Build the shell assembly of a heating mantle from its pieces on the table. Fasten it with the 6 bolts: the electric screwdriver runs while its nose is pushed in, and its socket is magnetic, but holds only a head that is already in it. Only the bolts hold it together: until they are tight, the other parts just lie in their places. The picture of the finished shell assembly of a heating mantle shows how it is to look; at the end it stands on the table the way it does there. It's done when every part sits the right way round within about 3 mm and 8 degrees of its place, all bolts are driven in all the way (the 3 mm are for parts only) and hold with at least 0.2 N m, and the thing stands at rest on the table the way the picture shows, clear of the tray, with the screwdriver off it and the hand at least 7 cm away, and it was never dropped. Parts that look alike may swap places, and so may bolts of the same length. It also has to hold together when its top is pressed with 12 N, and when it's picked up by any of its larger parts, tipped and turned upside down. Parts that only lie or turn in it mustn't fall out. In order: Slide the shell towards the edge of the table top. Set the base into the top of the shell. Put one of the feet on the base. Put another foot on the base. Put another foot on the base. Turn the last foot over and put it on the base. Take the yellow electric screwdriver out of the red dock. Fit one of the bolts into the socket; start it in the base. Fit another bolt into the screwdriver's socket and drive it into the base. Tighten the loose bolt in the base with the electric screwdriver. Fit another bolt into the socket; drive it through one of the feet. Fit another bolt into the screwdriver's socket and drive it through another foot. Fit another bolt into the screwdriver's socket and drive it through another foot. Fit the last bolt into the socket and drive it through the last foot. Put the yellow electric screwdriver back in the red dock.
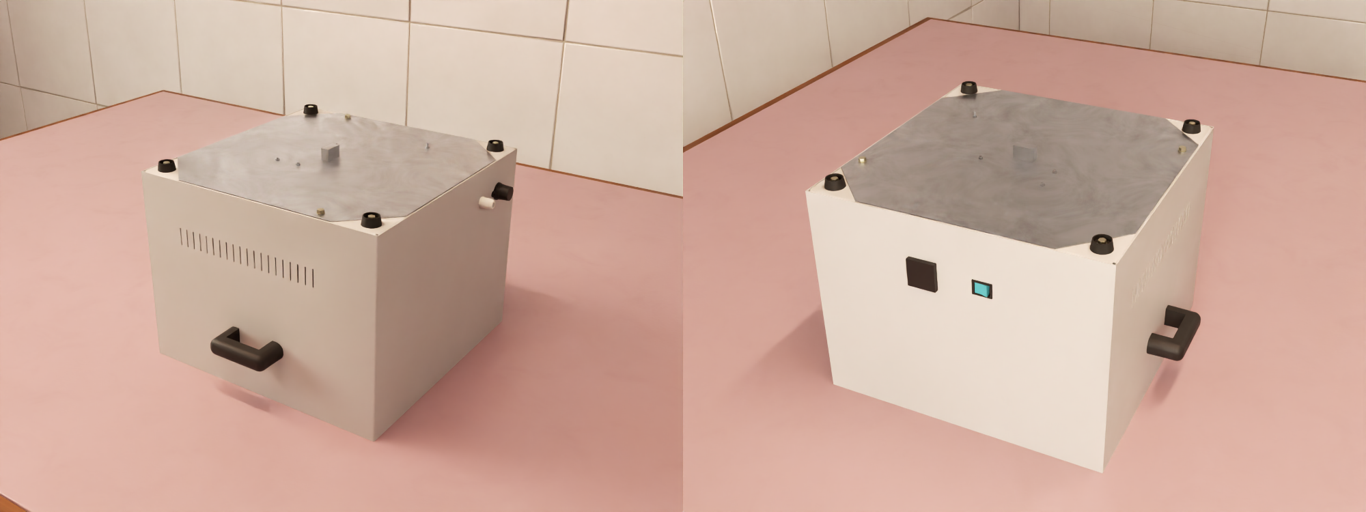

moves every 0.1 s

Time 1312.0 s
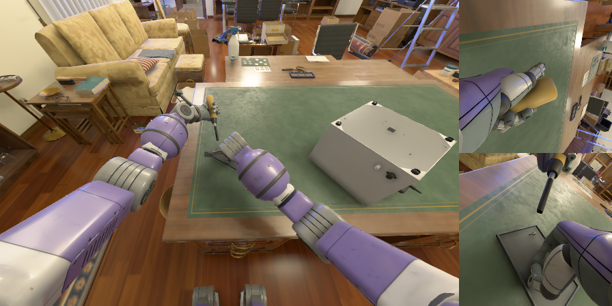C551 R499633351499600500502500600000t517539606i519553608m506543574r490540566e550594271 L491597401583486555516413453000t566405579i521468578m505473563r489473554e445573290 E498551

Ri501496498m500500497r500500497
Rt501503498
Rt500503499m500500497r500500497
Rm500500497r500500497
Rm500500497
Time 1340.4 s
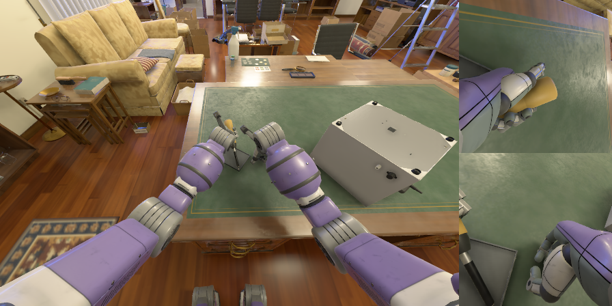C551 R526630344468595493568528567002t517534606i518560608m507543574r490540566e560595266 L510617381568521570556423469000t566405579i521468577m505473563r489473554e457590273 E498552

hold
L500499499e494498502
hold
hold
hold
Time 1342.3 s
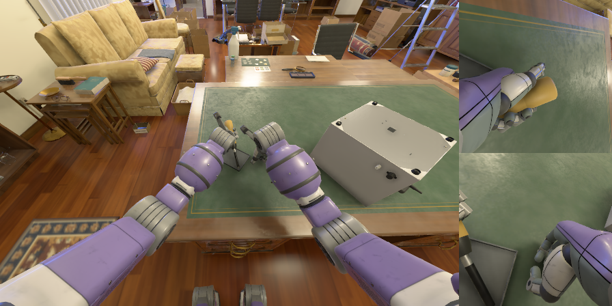C551 R527630344468595493568528567002t517534606i518560608m507543574r490540566e560595266 L510618380568521570556423469000t566405579i521468577m505473563r489473554e455590274 E498552

hold
hold
hold
hold
hold
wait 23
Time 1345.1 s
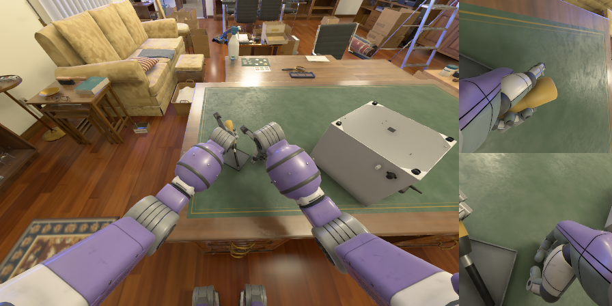C551 R527630344468595493568528567002t517534606i518560608m507543574r490540566e560595266 L510618380568521570556423469000t566405579i521468577m505473563r489473554e455590274 E498552

L500499500501502496500
L501498500502504493500
L500499499501503494500
L500500498
L502499498501503496500
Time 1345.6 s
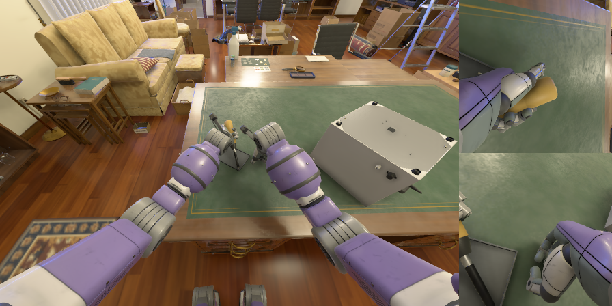C551 R527630344468595493568528567002t517534606i518560608m507543574r490540566e560595266 L510617380572514567548419466000t566405579i521468577m505473563r489473554e453590273 E498552

L502498499502504493500
L500500499501503494500
L499501499500501497500
L500499499501502495500
L501498500502504493500
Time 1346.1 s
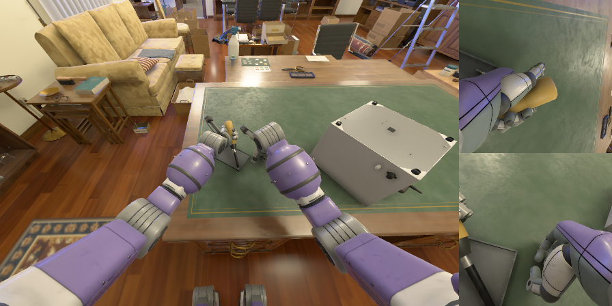C551 R526630344468595493568528567002t517534606i518560608m507543574r490540566e560595266 L511616379577505563536415462000t566405579i521468577m505473563r489473554e450591273 E498552

L501498499502503495500
L500499499501501498500
hold
L500500499
hold
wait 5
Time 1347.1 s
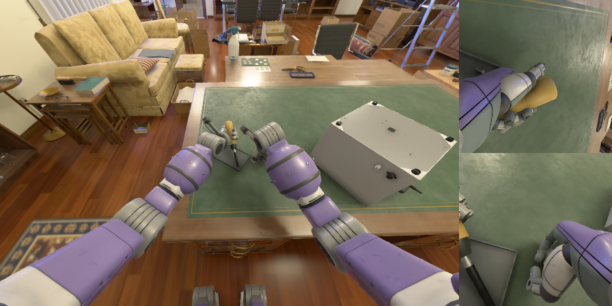C551 R527630344468595493568528567002t517534606i518560608m507543574r490540566e560595266 L511616379578502562533414461000t566405579i521468577m505473563r489473554e449591273 E498552

hold
hold
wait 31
L500499500
L500499502
L500498503
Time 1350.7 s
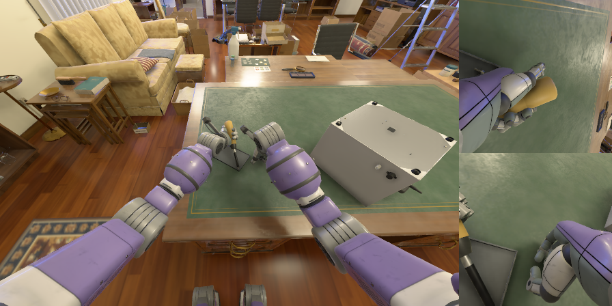C551 R527630344468595493568528567002t517534606i518560608m507543574r490540566e560595266 L511616379578502562533414461000t566405579i521468577m505473563r489473554e449591273 E498552

L499497504
L498496505
L498494506
L497493509
L497492510e497492510
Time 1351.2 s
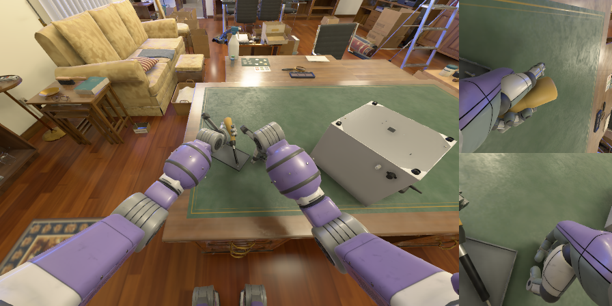C551 R527630344468595493568528567002t517534606i518560608m507543574r490540566e560595266 L510613383578501562532414461000t566405579i521468577m505473563r489473554e449589275 E498551

L498493508
hold
hold
hold
hold
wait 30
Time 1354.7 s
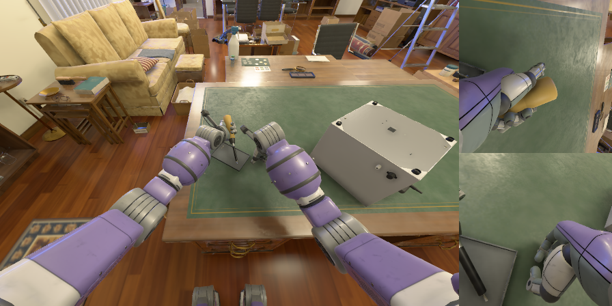C551 R527630344468595493568528567002t517534606i518560608m507543574r490540566e560595266 L510612384578501562533414461000t566405579i521468577m505473563r489473554e448587277 E498552

hold
hold
hold
hold
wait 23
R501498500500499500500 L500498500
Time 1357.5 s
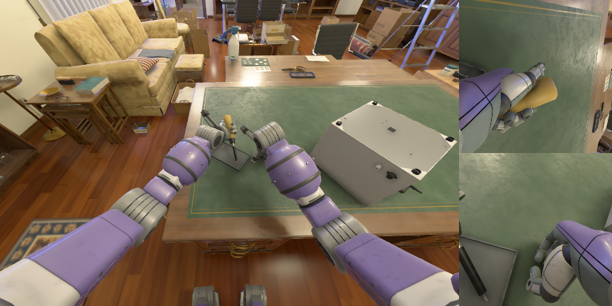C551 R527630344468595493568528567002t517534606i518560608m507543574r490540566e560595266 L510612384578501562533414461000t566405579i521468577m505473563r489473554e448587277 E498552

R505490500501495500500e511497501 L500489500502500501500
R509480500503490500500 L499479500504500501500
R511473502504486500500 L498470499507500502500
R509471504505483500500 L498465498509501503500
R506469507506481500500 L496460497511501503500e490501497
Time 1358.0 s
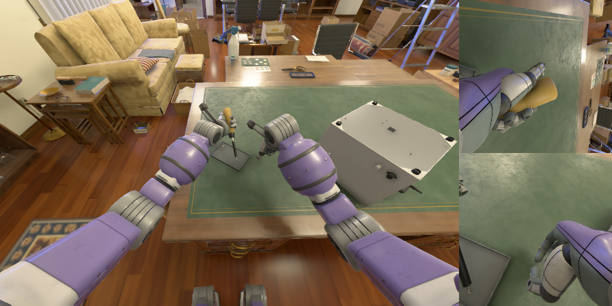C551 R530620345470595492554524581002t517534606i518560608m507543574r490540566e568593267 L509600384579497562534419452000t566405579i521468577m505473563r489473554e446588276 E498551

R502470510506481500500 L494459497512501502500
R499472512505482500500 L492461497512501502500
R497473513505482500500 L492462497512501503500
R496473514506482500500 L493462497512501503500e488498500
R496473514506482500500 L492461496513501503500
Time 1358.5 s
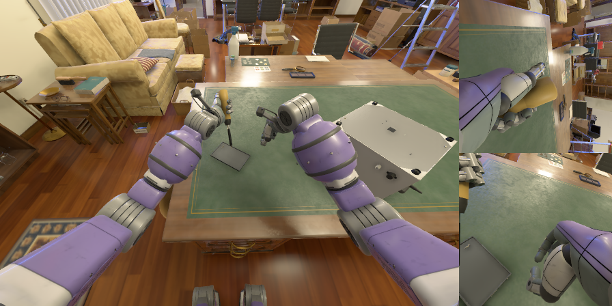C551 R530605351473596493524514596002t517534606i518560608m507543574r490540566e574586272 L506580382580487559537433435000t566405579i521468577m505473562r489473554e441588275 E498552

R495473514505482500500 L491460496513501502500
R494473514505482500500 L491460496513501502500
R493474515506482500500 L492462496513501503500e488496502
R492474515506482500500 L491463495514501503500
R490475514506482500500 L491463493515501503500
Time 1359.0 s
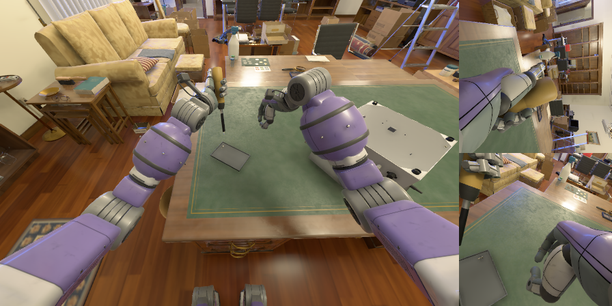C551 R527591359476597494491504599002t517534606i518560608m507543574r490540566e575578281 L501559379582477553538453420000t566405579i521468577m505473562r489473554e435587276 E498552

R488476514506482500500 L492464492515501503500e489496500
R486477514506482500500 L492467491515501503500
R483478514506482500500 L492469489516501503500
R479480513505482500500 L491472490515501503500
R477481514506481500500 L493472490515501504500
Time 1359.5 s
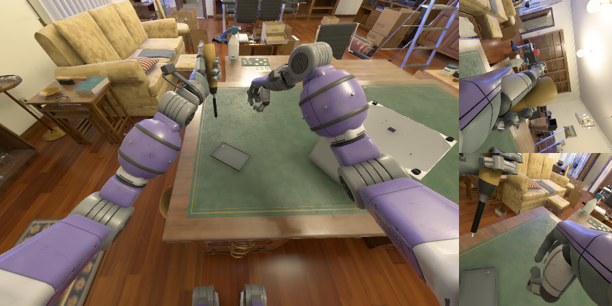C551 R519579367478598496458494591002t517534606i518560608m507543574r490540566e571570290 L497542374584468543538479410000t566405579i521468577m505473562r489473554e430586275 E498552

R475482513506481500500 L494473490515501504500
R474484513506482500500 L493474489515501503500
R477486511505486500500 L493478491512501502500
R482489508504489500500 L495484494509501502500
R490494504502494500500 L498491498
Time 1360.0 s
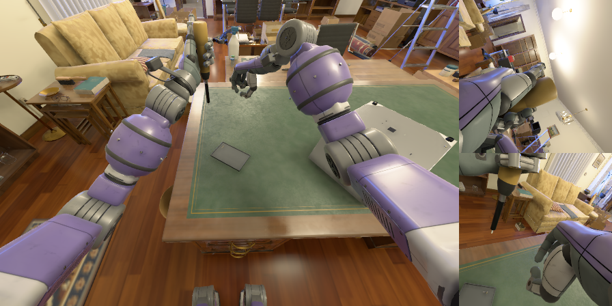C551 R507571373479598499434487574002t517534606i518560608m507543574r490540566e562561297 L493530369586463534538503407000t566405579i521468577m505473562r489473554e426584275 E498552

L500497500
hold
hold
hold
hold
hold
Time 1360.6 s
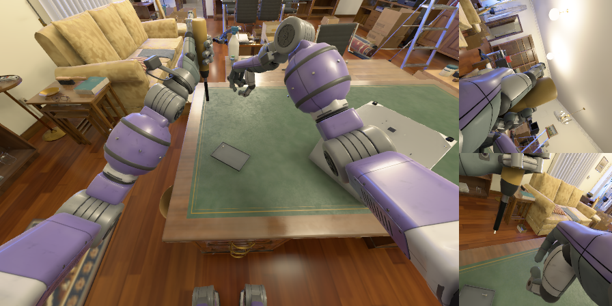C551 R506571373479598499433487573002t517534606i518560608m507543574r490540566e561560298 L493529369587462533537504407000t566405579i521468577m505473562r489473554e426583276 E498552

hold
hold
B499498500
B498496500
L501499498501500501500 B497493500
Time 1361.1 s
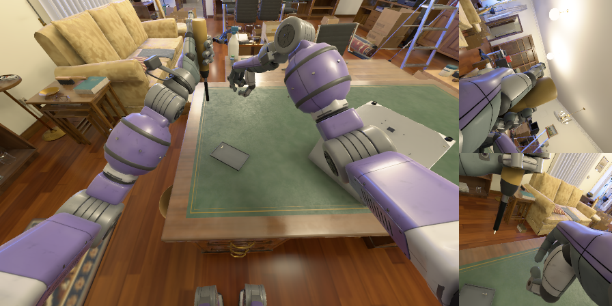C551 R506571373479598499433487573002t517534606i518560608m507543574r490540566e561560298 L493529369587462533537504407000t566405579i521468577m505473562r489473554e426583276 E498552

B495490500
B494488500
B493485500
B492483500
B491480500
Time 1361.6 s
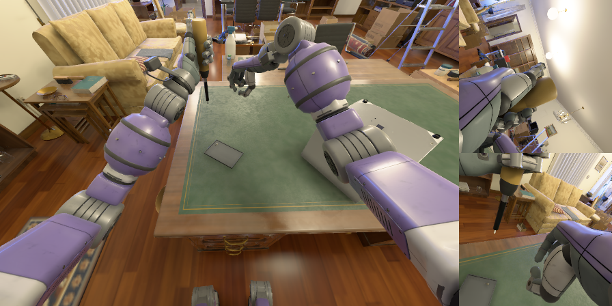C551 R506571373479598499433487573002t517534606i518560608m507543574r490540566e561560298 L493529368587462533537505407000t566405579i521468577m505473562r489473554e425584276 E498552

B489478500
B488477500
B487474500
B487472500
B486470500
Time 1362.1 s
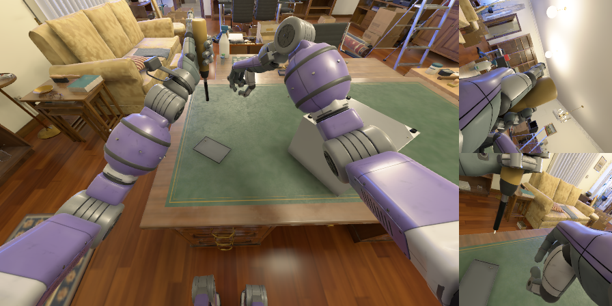C551 R506571373479598499433487573002t517534606i518560608m507543574r490540566e560560299 L493529369587462533537505407000t566405579i521468577m505473562r489473554e424584276 E498551

B485469500
B484467500
B483465500
B483464500
B482463500
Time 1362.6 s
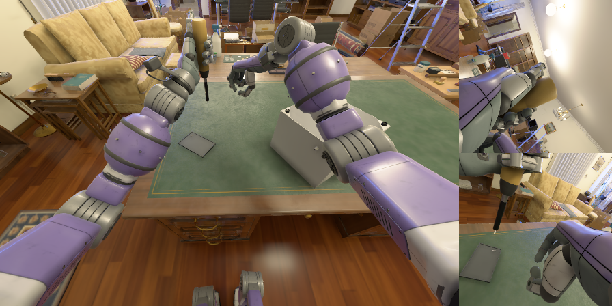C551 R506571373479598499433487573002t517534606i518560608m507543574r490540566e559560299 L493529368587462533537505407000t566405579i521468577m505473562r489473554e424584276 E498551

B481461500
B481460500
B481459500
B480459500
B480458500
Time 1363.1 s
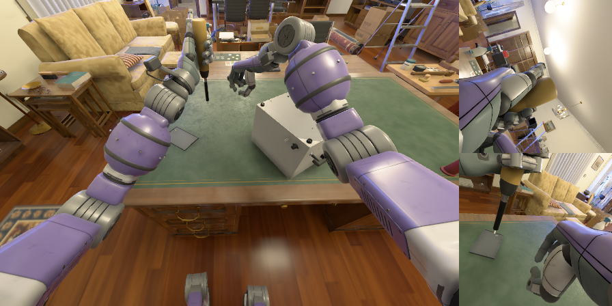C551 R506571373479598499433487573002t517534606i518560608m507543574r490540566e559560299 L493529368587462533537505407000t566405579i521468577m505473562r489473554e424584276 E498552

B480458500
B480459500
B480459500
B480460499
B481460499
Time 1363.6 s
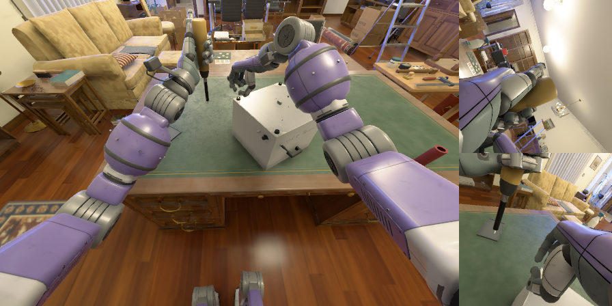C551 R506571373479598499433487573002t517534606i518560608m507543574r490540566e559560299 L493529369587462533537505407000t566405579i521468577m505473562r489473554e424584276 E498552

B481460500
B481460500
B481462500
B482463500
B483464500
